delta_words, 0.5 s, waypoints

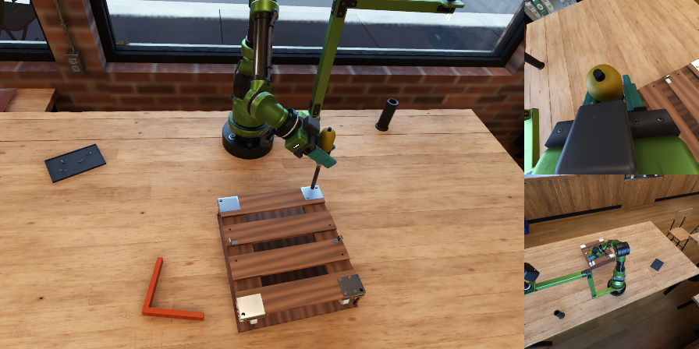R 210 571 591, 81 58 -6, -8 2 -100, 40. Camera 778, 6 74 67, 100 -8 0

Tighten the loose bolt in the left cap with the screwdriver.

R up 7 near 1 tipaway 0 close 16
